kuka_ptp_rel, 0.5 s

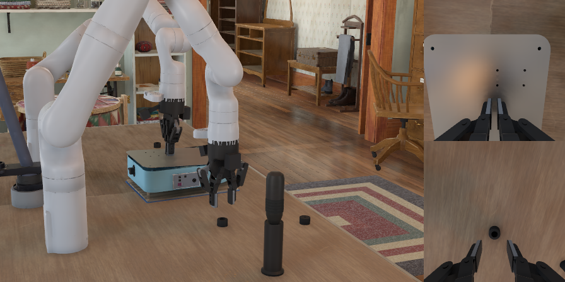R joints 0 30 -1 118 1 32 100, 437 -323 76, 0 0 -100, 98 20 0, 42. L joints 5 51 -63 96 46 65 95, 401 26 121, -5 -1 -100, -8 100 0, 7. Camera -65 -1671 565, 32 92 -24, 94 -33 1

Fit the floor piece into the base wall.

L: PTP_REL {A1 -0.01, A2 0.43, A3 0.25, A4 -0.72, A5 0.17, A6 0.21, A7 0.58}
L: GRIP(0.0)
